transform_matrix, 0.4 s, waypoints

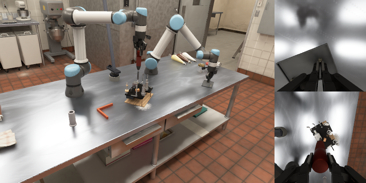R 383 -21 373, 0 -1 -100, 100 1 0, 37. L 560 721 30, 0 0 -100, -7 100 0, 4. Camera 1461 -911 775, -68 56 -46, 62 79 4
right matrix: -0.009 1.000 -0.001 0.383 1.000 0.009 -0.013 -0.021 -0.013 -0.002 -1.000 0.373; gripper: 0.037
left matrix: -0.998 -0.069 -0.001 0.560 -0.069 0.998 -0.003 0.721 0.002 -0.003 -1.000 0.030; gripper: 0.004

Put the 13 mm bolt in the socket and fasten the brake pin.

right matrix: -0.009 1.000 -0.001 0.385 1.000 0.009 -0.012 -0.018 -0.012 -0.001 -1.000 0.375; gripper: 0.000
left matrix: -0.998 -0.069 -0.002 0.560 -0.069 0.998 -0.003 0.721 0.002 -0.003 -1.000 0.034; gripper: 0.000
